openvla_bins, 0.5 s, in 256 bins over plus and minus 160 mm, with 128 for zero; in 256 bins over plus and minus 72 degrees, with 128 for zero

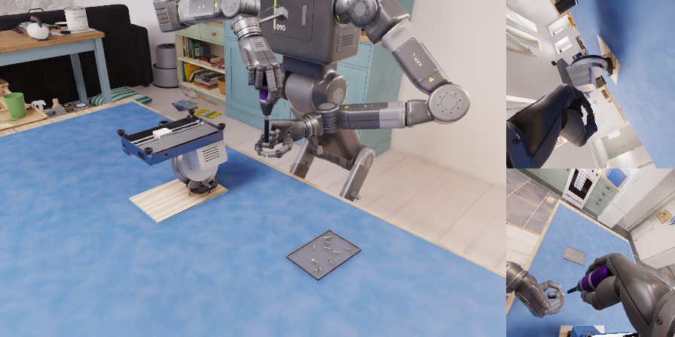R 32 -174 987, 2 87 49, 42 44 -79, 29, tips 15 27 124, 24 71 125, 6 71 125, -10 43 56, -22 42 51. L 33 -33 1064, -42 61 -67, 90 21 -37, 0, tips 18 -41 106, 19 -53 108, 7 -44 67, -10 -42 60, -21 -40 54. Base. Camera 621, 0 -87 -49

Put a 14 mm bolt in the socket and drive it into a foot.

129 140 134 128 128 128 37 128 128 128 128 128 128 128 128 128 128 128 128 128 128 128 128 128 128 128 128 128 0 128 128 128 128 128 128 128 128 128 128 128 128 128 128 128 128 128 128
